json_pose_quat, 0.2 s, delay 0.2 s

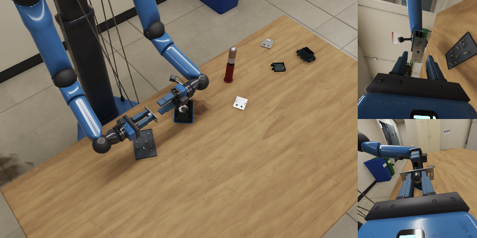R 491 -37 177, 0 100 -2, 100 0 1, 24. L 490 35 180, 0 -100 0, 0 0 -100, 49. Base. Camera 1246 -477 1359, -45 37 -81, 63 77 -1
{"right": {"position": [0.491, -0.037, 0.177], "rotation": [0.490, -0.504, -0.508, -0.499], "gripper": 0.024}, "left": {"position": [0.490, 0.035, 0.180], "rotation": [0.001, -0.001, 0.707, -0.707], "gripper": 0.049}, "base": [0.000, 0.000, 0.000]}

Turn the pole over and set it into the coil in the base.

{"right": {"position": [0.491, -0.011, 0.179], "rotation": [0.499, -0.500, -0.500, -0.501], "gripper": 0.000}, "left": {"position": [0.490, 0.036, 0.180], "rotation": [0.001, -0.001, 0.708, -0.707]}}
